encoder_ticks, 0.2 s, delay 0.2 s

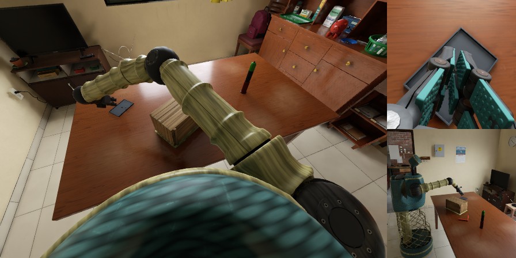R joints 99 -16 56 59 -106 -66 103, 907 299 82, 61 -18 -77, -30 -96 -1, 6. Torso joints 613. Base. Head -16 54. Camera 120 -20 691, 56 -17 -81, -28 -96 0
3170,1863,2680,2720,846,1295,3217,6,613,0,0,2048,1860,2662

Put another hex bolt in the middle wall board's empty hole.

3220,1960,2764,2784,969,1227,3163,0,617,0,0,2048,1860,2662
